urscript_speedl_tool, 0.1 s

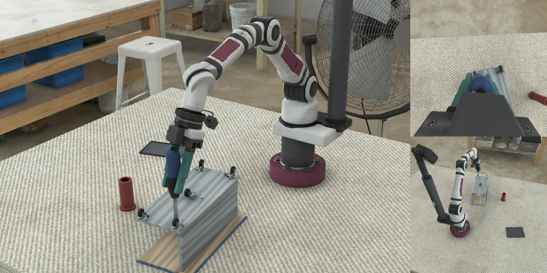R -94 656 1204, -28 93 -26, -69 0 73, 32. Camera 887, -1 41 91, 100 3 0

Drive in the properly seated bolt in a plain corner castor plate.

speedl(in_tool([0.007, -0.002, 0.004, 0.00, 0.00, 0.00]), a=5)
rq_move(182)
